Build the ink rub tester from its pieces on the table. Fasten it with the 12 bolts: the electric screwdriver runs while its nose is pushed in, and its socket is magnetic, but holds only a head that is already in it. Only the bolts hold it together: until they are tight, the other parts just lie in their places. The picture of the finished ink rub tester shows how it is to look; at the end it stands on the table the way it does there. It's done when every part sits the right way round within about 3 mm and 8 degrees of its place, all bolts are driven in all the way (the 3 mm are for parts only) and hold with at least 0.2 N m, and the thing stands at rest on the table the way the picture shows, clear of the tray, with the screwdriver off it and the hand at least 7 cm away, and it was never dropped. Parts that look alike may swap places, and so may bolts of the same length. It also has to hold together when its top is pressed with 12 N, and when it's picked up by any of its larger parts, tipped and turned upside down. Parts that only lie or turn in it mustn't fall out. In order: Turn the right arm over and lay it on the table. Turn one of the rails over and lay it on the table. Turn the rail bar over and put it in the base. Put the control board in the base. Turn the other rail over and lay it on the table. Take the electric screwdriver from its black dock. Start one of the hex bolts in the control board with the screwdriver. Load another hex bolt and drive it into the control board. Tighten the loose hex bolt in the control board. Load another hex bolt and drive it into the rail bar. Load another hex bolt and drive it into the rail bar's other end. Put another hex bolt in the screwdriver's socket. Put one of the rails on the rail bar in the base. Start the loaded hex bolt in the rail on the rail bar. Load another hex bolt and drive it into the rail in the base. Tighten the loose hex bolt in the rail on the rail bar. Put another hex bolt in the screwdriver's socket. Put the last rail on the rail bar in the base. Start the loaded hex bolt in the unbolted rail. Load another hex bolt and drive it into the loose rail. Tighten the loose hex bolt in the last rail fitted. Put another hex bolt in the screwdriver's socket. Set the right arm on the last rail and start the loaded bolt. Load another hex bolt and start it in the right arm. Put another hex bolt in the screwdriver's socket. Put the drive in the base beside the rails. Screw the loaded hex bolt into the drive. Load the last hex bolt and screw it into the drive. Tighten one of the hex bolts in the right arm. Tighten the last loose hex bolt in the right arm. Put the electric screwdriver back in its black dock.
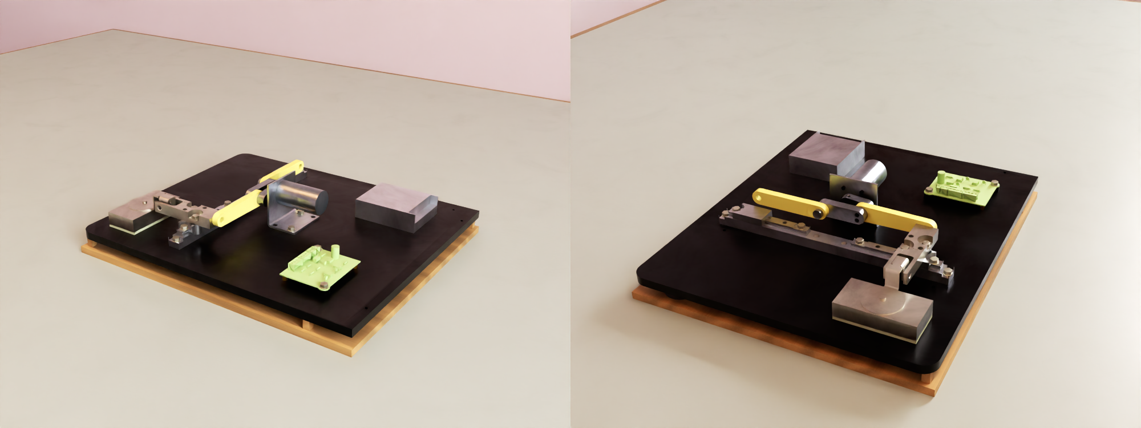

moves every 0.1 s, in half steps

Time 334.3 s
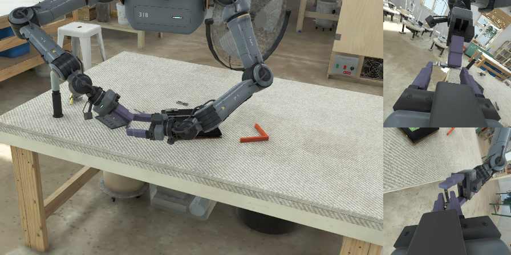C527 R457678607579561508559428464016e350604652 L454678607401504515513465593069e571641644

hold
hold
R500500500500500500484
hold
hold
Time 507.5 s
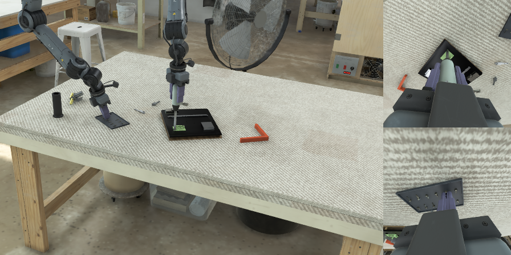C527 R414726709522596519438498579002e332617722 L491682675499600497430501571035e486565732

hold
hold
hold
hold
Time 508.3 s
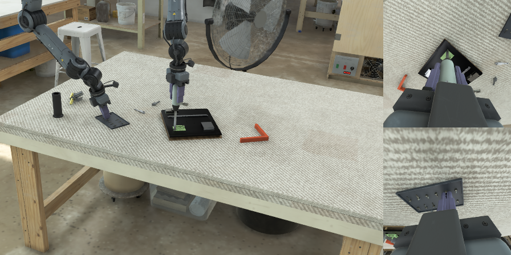C527 R414726709522596519438498579002e332617722 L491682675499600497430501571035e486565732

hold
R500504500
R500494500
R500480500 L500506500
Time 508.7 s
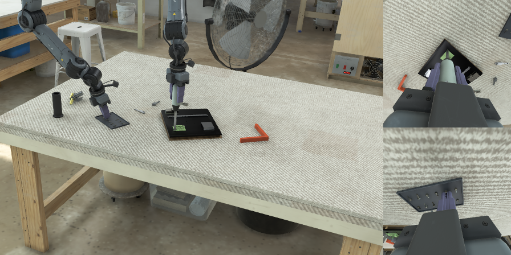C527 R414725709522596519438499579002e332617722 L491682675499600497430501571035e486565732

R500464497499498499500
R501458493496494499500 L499506501
R505470486489486498500 L500508500
R512484478481478494500
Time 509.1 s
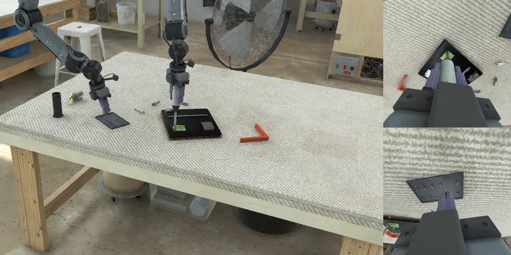C527 R415718707523596515432505574002e328616722 L491682675498600497430501571035e486566732

R511492470478474494500
R513494468478474494500 L500506500
R514494470478474491500 Le496514504
R514494470478474491500e489498452
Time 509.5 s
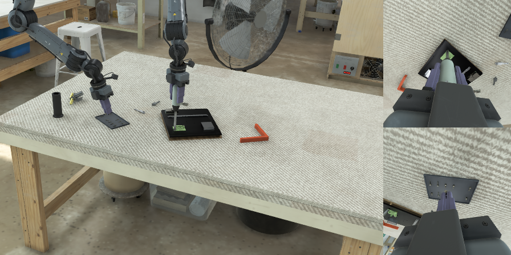C527 R418716700526596504420520556002e325616714 L491682675499600497430501571035e485567732

R511494470477476493500
R513494468477476493500 L501506501
R514494470478474491500
R514496467477474493500
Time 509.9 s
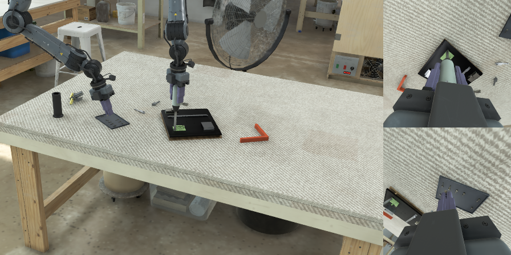C527 R421715692532594493412533535002e323615704 L491682675498600496430501571035e486567733

R514496470478474494500
R514494472478474494500 L501508501
R513494471477474493500
R515492471478474491500 L500506500
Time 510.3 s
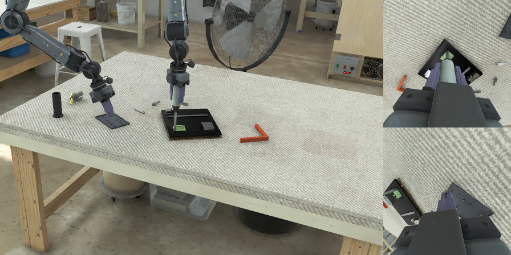C527 R424714685540590484410541511002e323614697 L491683675498600496430501571035e486567732

R515492471478474491500 L500506500
R515490471478476494500e504492466
R514492472478476494500
R516492474477474493500
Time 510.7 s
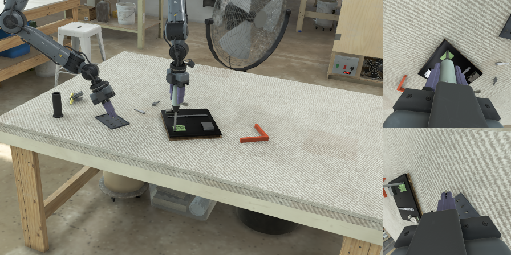C527 R428712678548585478412546486002e324613690 L491683675498600497430501571035e485567732

R513494474477474493500
R515492471478474491500
R517492472480474493500
R514492472478474494500
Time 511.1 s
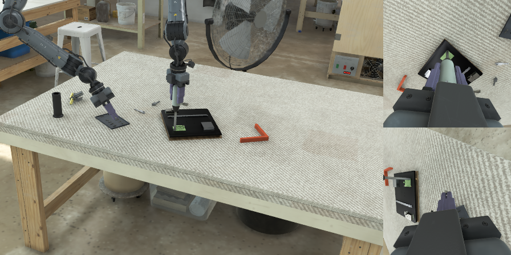C527 R431711672557578475420546461002e325612685 L491683675498600497430501571035e485567732

R514492475477474493500
R513492474478474491500
R511492473480474493500
R511492473478474494500
